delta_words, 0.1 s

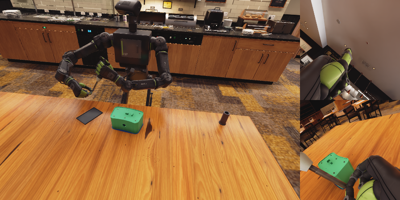R -342 575 838, 84 49 23, 24 3 -97, 0, tips 17 39 106, 19 51 108, 7 45 63, -10 43 56, -22 42 51. L -288 393 914, -64 -32 70, 48 54 69, 0, tips 55 -100 78, 22 -39 74, 5 -35 72, -11 -33 72, -29 -46 78. Base. Camera 748, 3 59 80, 100 -5 0

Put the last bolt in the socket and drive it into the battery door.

R right 2 ccw 1 tipright 6t501510494i502491495m500500500r500500500l500500500 L right 0 tipaway 0t500500500i500498497m500497495r500498496l500500499 B500500500
